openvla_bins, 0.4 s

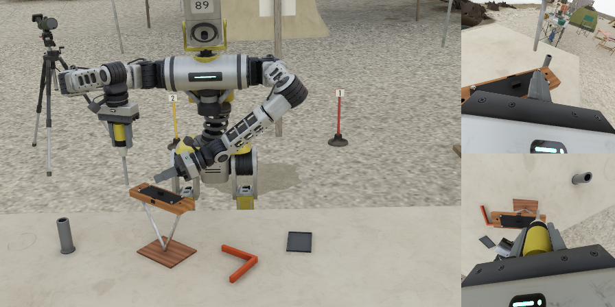R -319 -31 1556, 4 93 38, -93 -11 36, 38. L -225 78 1642, -91 41 -9, -25 -36 90, 0. Base. Camera 922, -4 -93 -38

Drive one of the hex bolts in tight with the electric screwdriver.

204 127 116 128 128 128 64 128 128 128 128 128 128 0 128 128 128
